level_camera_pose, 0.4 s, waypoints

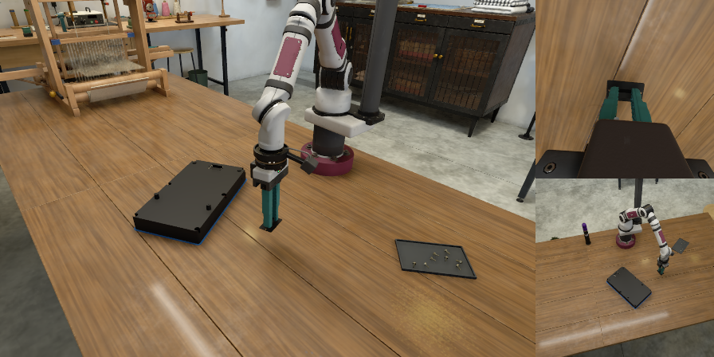R 12 464 600, 1 100 -1, 50 0 87, 17. Camera 538, 1 52 86, 100 -1 0
R503616400501600499550500587017

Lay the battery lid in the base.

R487614418500600500587500549000
